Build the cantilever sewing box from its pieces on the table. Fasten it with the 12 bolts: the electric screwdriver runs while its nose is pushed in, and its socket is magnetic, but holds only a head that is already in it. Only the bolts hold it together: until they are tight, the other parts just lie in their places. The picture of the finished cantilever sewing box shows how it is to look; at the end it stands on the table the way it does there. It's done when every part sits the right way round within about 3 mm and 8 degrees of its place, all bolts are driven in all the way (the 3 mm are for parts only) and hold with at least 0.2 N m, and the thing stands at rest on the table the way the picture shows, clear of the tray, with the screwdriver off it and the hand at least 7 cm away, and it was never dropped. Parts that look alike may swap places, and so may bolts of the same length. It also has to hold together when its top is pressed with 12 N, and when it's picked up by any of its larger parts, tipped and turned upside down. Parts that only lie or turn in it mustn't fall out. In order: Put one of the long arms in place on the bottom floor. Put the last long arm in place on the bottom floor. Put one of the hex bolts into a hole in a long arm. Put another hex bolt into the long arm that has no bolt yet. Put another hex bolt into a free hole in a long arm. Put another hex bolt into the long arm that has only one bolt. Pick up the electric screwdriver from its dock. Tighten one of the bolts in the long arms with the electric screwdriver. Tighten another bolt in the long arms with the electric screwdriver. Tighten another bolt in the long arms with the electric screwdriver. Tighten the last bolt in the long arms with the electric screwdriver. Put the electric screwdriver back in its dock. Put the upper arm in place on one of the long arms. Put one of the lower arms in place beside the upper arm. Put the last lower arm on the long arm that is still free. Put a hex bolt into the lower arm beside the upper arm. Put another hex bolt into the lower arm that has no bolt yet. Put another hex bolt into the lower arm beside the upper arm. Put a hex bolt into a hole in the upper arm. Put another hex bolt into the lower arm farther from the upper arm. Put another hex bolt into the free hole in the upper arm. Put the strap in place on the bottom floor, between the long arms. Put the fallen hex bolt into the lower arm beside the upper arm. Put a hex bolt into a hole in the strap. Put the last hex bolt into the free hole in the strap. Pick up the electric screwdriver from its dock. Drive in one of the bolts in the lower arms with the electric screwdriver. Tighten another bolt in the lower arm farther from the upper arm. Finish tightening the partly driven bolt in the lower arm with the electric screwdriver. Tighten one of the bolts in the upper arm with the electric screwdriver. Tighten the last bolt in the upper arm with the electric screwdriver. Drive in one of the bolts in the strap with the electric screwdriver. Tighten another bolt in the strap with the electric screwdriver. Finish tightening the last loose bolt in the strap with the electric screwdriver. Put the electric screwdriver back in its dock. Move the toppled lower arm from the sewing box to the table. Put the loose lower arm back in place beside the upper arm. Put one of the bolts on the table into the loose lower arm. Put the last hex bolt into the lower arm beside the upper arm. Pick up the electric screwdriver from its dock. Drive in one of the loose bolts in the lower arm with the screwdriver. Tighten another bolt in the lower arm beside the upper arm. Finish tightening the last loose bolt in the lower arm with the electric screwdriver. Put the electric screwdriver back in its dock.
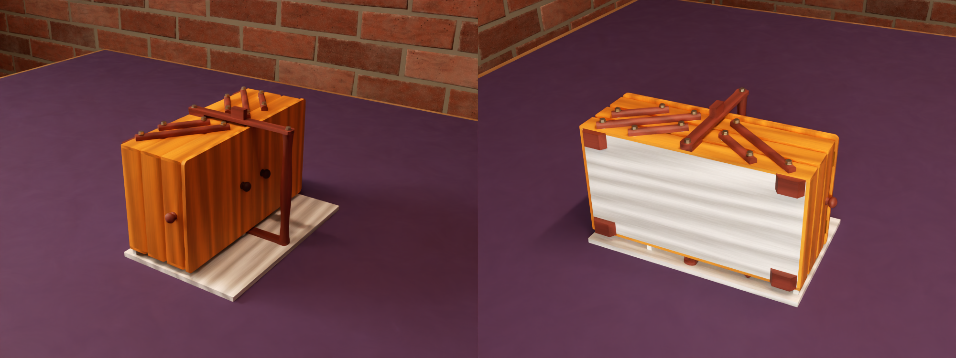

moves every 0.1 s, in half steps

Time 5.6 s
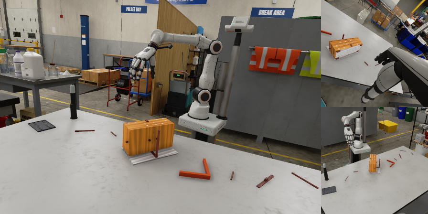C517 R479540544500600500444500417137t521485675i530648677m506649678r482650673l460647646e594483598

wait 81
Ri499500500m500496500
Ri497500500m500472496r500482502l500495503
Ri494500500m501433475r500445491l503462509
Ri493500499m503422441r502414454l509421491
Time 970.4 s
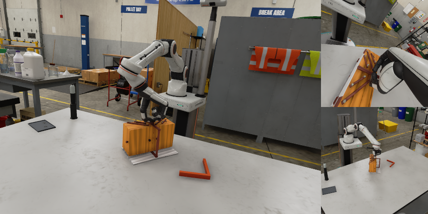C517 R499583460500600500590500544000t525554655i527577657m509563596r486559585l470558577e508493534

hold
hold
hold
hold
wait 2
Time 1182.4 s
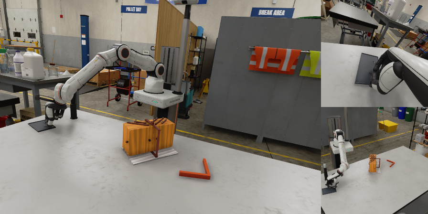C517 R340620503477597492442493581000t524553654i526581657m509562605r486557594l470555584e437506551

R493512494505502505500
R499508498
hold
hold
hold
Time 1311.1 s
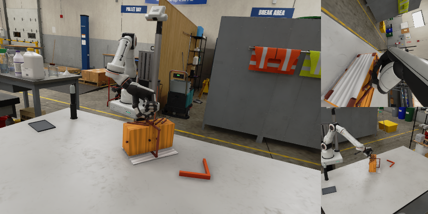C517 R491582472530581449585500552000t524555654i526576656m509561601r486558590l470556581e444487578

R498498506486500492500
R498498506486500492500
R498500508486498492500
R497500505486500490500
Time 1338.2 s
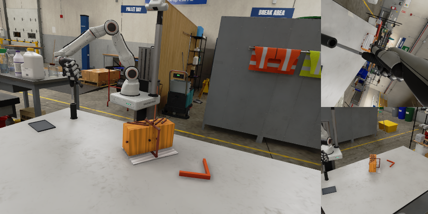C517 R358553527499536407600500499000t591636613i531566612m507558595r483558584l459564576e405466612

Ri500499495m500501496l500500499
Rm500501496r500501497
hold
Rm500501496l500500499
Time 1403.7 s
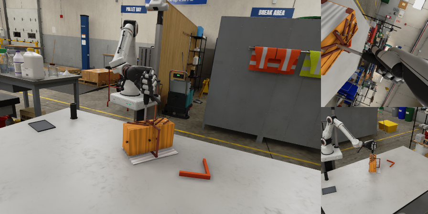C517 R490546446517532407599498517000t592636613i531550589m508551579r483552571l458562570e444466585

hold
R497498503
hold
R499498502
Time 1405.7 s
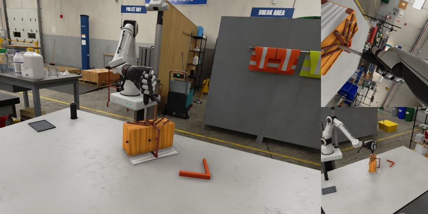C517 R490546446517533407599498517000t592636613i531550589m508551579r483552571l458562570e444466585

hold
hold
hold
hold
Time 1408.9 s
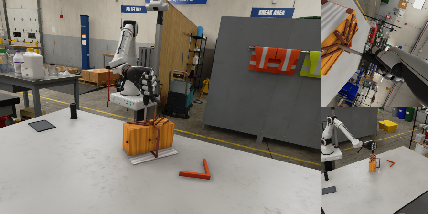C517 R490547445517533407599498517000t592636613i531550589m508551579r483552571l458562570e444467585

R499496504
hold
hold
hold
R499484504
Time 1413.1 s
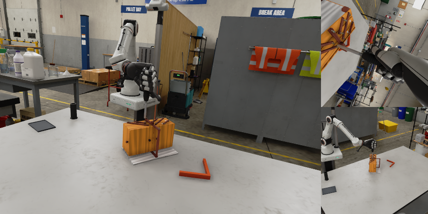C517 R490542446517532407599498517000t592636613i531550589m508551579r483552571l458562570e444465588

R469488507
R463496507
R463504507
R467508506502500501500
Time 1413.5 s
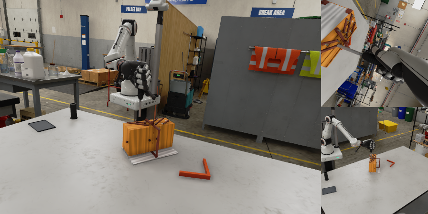C517 R482541447517532407598498517000t592636613i531550589m508551579r483552571l458562570e442465588

R476506504
R483502504
R491500504
hold
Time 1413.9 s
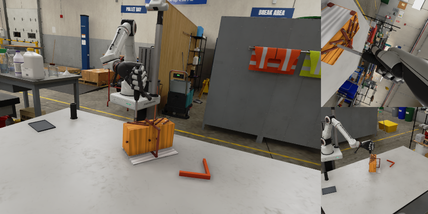C517 R478543447517533407598498517000t592636613i531550589m508551579r483552571l458562570e440465588

hold
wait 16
R499498504
R499502504
R499504504
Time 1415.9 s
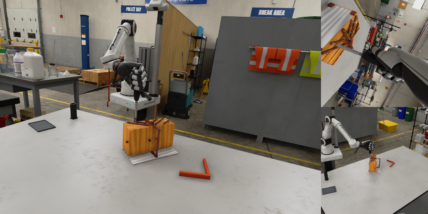C517 R478543447517533407599498517000t592636613i531550589m508551579r483552571l458562570e440465588

R499504502
R499504502
R501506502
R501504504
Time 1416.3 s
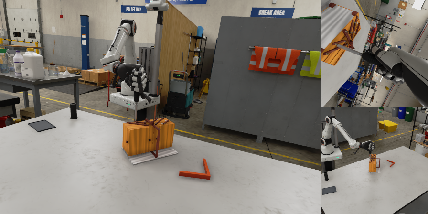C517 R478545447517533407599498517000t592636613i531550589m508551579r483552571l458562570e440466587

hold
R499498504
hold
R499500504
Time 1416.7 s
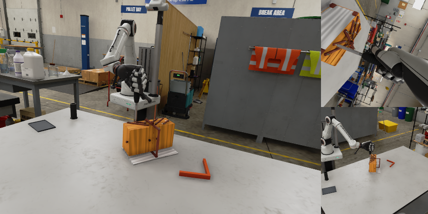C517 R478545447517533407599498517000t592636613i531550589m508551579r483552571l458562570e440466587

hold
hold
R499498502
hold
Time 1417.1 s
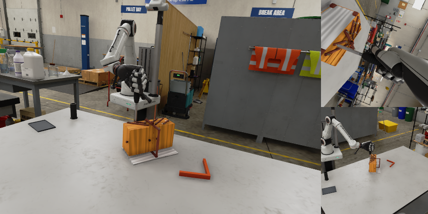C517 R478546447517533407599498517000t592636613i531550589m508551579r483552571l458562570e440466586

hold
hold
R499498504
hold
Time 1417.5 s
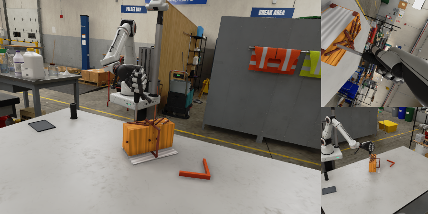C517 R478546447517533407599498517000t592636613i531550589m508551579r483552571l458562570e440466586

hold
hold
hold
hold
hold
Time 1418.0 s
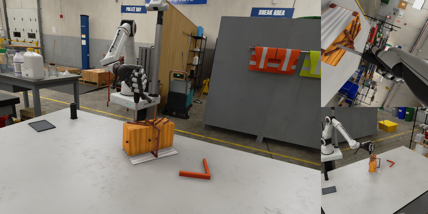C517 R478546447517533407599498517000t592636613i531550589m508551579r483552571l458562570e440466586

R499498502
hold
R500496500
hold
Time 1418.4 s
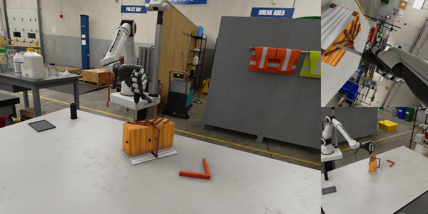C517 R478546447517533407599498517000t592636613i531550589m508551579r483552571l458562570e440466586

hold
hold
hold
hold
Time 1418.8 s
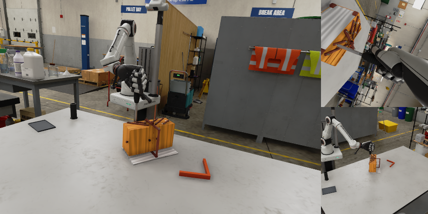C517 R478546447517533407599498517000t592636613i531550589m508551579r483552571l458562570e440466586

hold
hold
hold
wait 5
R497496503500502500500
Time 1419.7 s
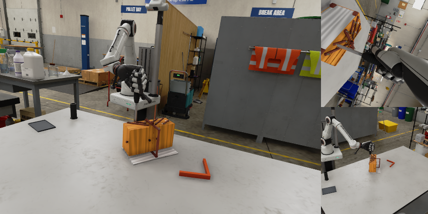C517 R478546446517533407599498517000t592636613i531550589m508551579r483552571l458562570e440466586

R493490502500512500500
R491486504500520500500
R488488507500526500500
R485490509500530500500
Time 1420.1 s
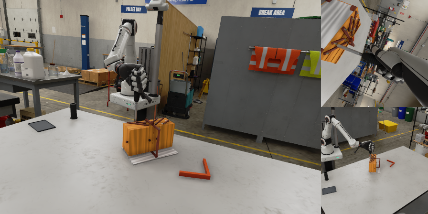C517 R476544446507532406600498507000t592636613i531550589m508551579r483552571l458562570e442464591

R485490511501532502500
R485490511501532502500
R485492511502530501500
R487494509502524501500
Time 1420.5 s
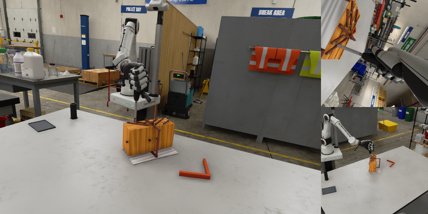C517 R471543447482532407598499481000t592636613i531550589m508551579r483552571l458562570e444461598

hold
R498496506500504500500
hold
hold
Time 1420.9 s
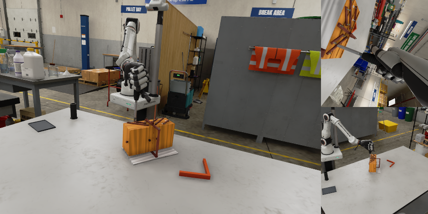C517 R470542448477532408597499476000t592636613i531550589m508551579r483552571l458562570e445461600

hold
R499498502502500499500
hold
hold
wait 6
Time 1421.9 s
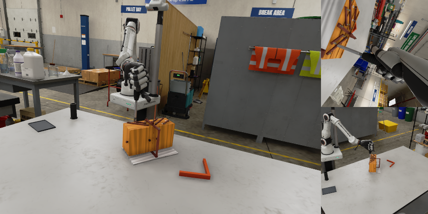C517 R470543448477533408597499476000t592636613i531550589m508551579r483552571l458562570e445461600

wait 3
R501500502
R503502503
R503504503
R503506503
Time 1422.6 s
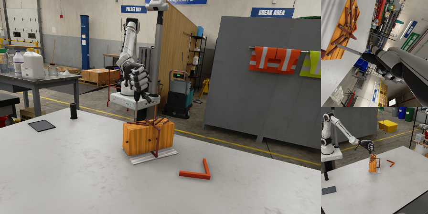C517 R471544448477533408597499476000t592636613i531550589m508551579r483552571l458562570e445461599

R503506503
R503506503
hold
R501500504
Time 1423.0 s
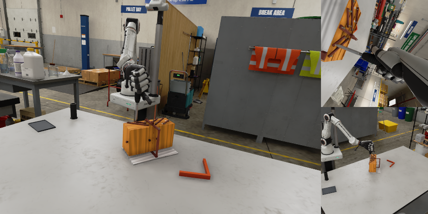C517 R472545448477532408597499475000t592636613i531550589m508551579r483552571l458562570e445461598

hold
hold
R499498502
R499500502
hold
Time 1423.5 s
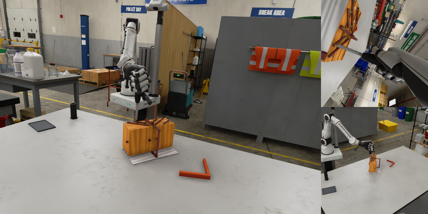C517 R472546448477533408597499476000t592636613i531550589m508551579r483552571l458562570e445461598

hold
hold
hold
hold
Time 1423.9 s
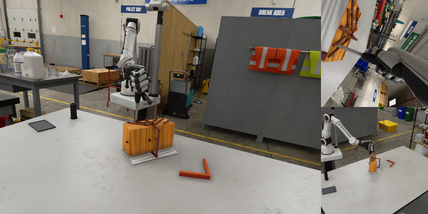C517 R472546448477533408597499476000t592636613i531550589m508551579r483552571l458562570e445461598

hold
hold
hold
hold
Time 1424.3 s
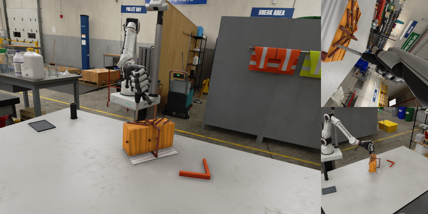C517 R472546448477533408597499476000t592636613i531550589m508551579r483552571l458562570e445461598

hold
hold
R498498501
hold
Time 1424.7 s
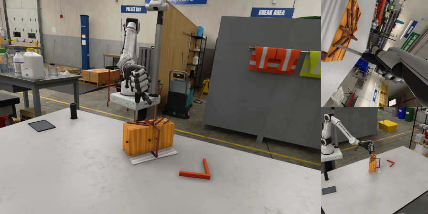C517 R472546448477533408597499476000t592636613i531550589m508551579r483552571l458562570e445461598

R498498501
hold
R498496501
R496496501
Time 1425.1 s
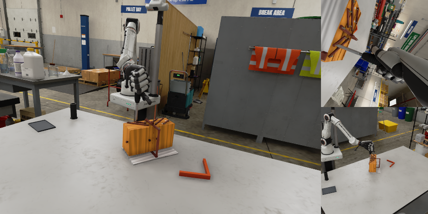C517 R471546448477533408597499475000t592636613i531550589m508551579r483552571l458562570e445461598

hold
hold
hold
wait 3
R498498501
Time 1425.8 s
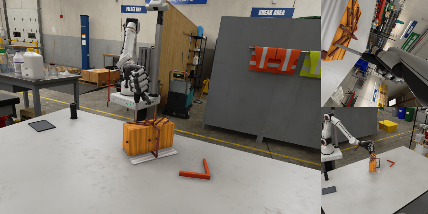C517 R471546448477533408597499476000t592636613i531550589m508551579r483552571l458562570e445461597

hold
hold
hold
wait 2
R499498504
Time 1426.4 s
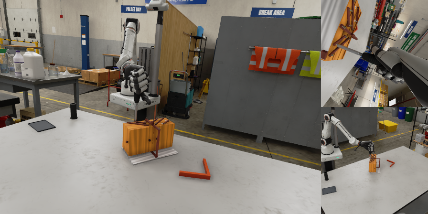C517 R471546447477533408597499476000t592636613i531550589m508551579r483552571l458562570e445461597

hold
hold
hold
hold
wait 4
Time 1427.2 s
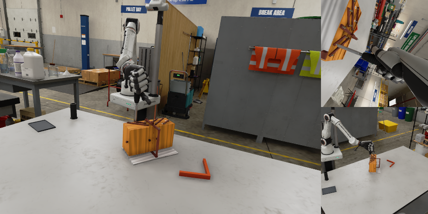C517 R471546448477533408597499475000t592636613i531550589m508551579r483552571l458562570e445461597

hold
hold
hold
R503494503500494500500
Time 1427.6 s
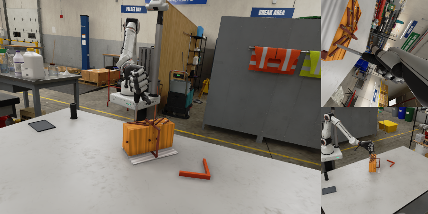C517 R471546448477533408597499475000t592636613i531550589m508551579r483552571l458562570e445461597

R506490502500486500500
R507488498501480498500
R511492499501474498500
R511496499502472501500
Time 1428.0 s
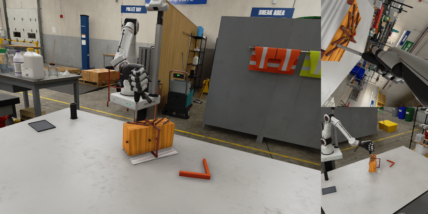C517 R474544447493532406600499492000t592636613i531550589m508551579r483552571l458562570e444462595

R511494499502472501500
R512494501501472498500
R512494501501472498500
R512496503502472499500
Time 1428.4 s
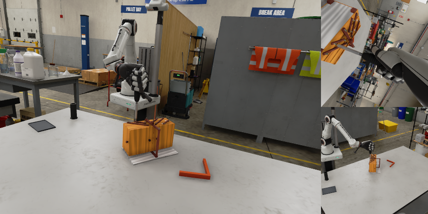C517 R477544447510532406599499510000t592636613i531550589m508551579r483552571l458562570e441464590

R512494503502470499500
R512494503500470500500
R511494505500472500500
R511494507502472499500
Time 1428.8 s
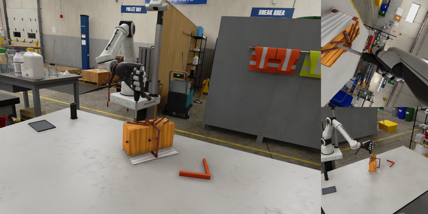C517 R482543448533532411594499534000t592636613i531550589m508551579r483552571l458562570e439468583

R511492507502474499500
R505494503500484500500
R503496503500494500500
hold
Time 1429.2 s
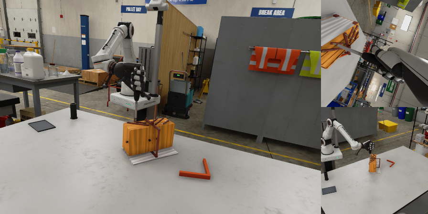C517 R483543448541532415590499543000t592636613i531550589m508551579r483552571l458562570e438470578

hold
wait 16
R499500504
R499502504
R499504502
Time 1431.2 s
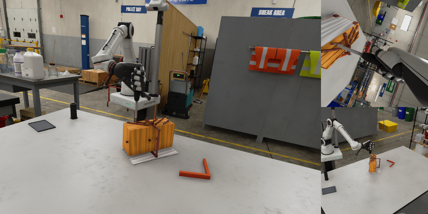C517 R483543448541532415590499543000t592636613i531550589m508551579r483552571l458562570e438470578

R499504502
R499506502
R499504504
R499502504
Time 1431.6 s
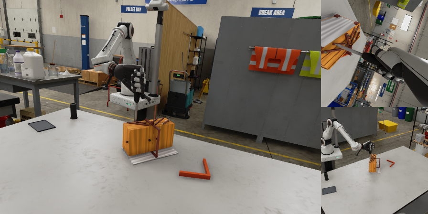C517 R483545448541532415590498543000t592636613i531550589m508551579r483552571l458562570e437471577

hold
hold
R499498504
hold
R499498502
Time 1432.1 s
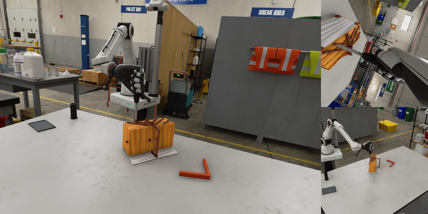C517 R483546448541532415590499543000t592636613i531550589m508551579r483552571l458562570e437471577

R499498502
hold
hold
R499498504r500502497
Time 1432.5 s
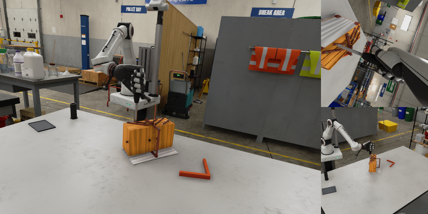C517 R483546448541533415590498543000t592636613i531550589m508551579r483552571l458562570e437471577

hold
hold
hold
hold
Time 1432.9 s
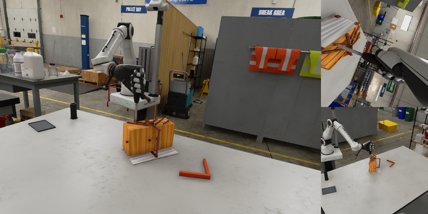C517 R483546448541533415590498543000t592636613i531550589m508551579r483552570l458562570e437471577

hold
hold
hold
hold
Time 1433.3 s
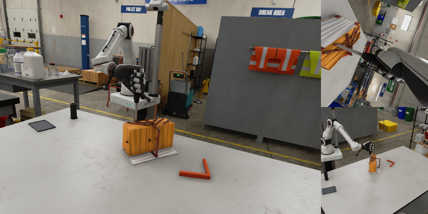C517 R483546448541533415590498543000t592636613i531550589m508551579r483552570l458562570e437471577

R499496502
hold
hold
hold
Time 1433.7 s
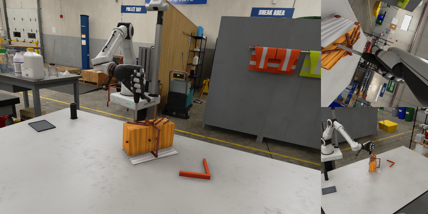C517 R483546448541533415590498543000t592636613i531550589m508551579r483552570l458562570e437471577

hold
hold
R499498502
hold
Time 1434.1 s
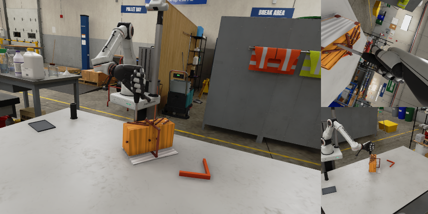C517 R483546448541533415590498543000t592636613i531550589m508551578r483552570l458562570e437471577

hold
hold
hold
hold
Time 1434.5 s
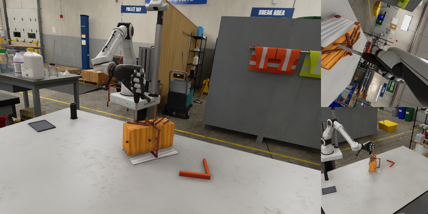C517 R483546448541533415590498543000t592636613i531550589m508551578r483552570l458562570e437471577

R499504502
R500510500
R500512500
hold
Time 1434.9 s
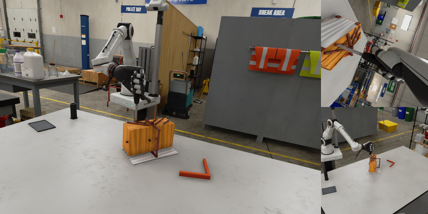C517 R483547448541534415590498543000t591636613i531550589m508551578r483552570l458562570e437472576

R499506502498498501500
hold
hold
hold
